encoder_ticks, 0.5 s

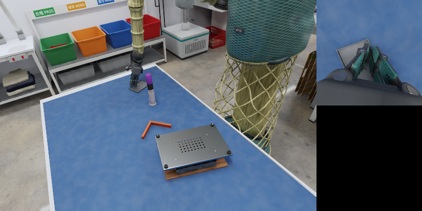R joints 115 20 -20 109 -38 18 -146, 627 -542 35, 30 -11 -95, -36 -93 -1, 13. Torso joints 758. Base. Camera 1186 671 831, -42 -67 -61, -81 59 -9
3361,2279,1825,3291,1621,2254,390,13,758,0,0,2048

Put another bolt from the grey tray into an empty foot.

3350,2278,1828,3284,1622,2258,392,13,758,0,0,2048
